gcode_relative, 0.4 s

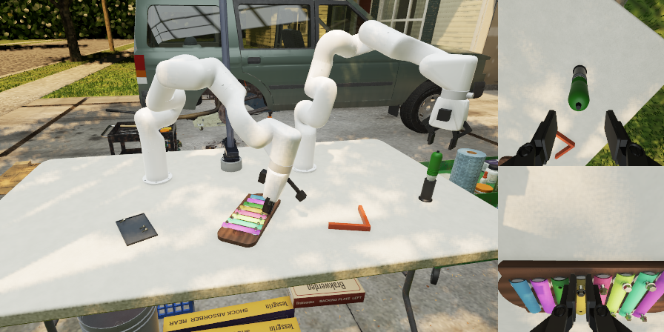R 434 76 808, -11 -19 -98, 85 -52 0, 11. L 424 694 999, 0 0 -100, 87 50 0, 60. Camera 1308 -144 1360, -90 16 -41, 17 99 0

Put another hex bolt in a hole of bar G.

T1 G91 G1 X0.1 Y-0.3 Z-1.7 A0.0 B0.0 C0.0 S0.0
